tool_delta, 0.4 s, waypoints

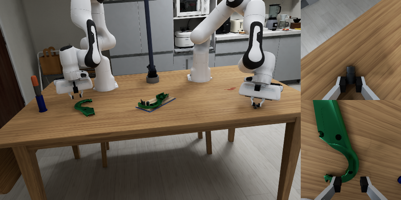R -465 437 1179, 0 100 -1, -92 0 -39, 34. L 535 502 1054, -32 84 -45, -82 0 57, 17. Camera 519, -3 38 92, 100 7 0

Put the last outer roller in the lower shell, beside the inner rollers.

R500500500 L525512473498497504483
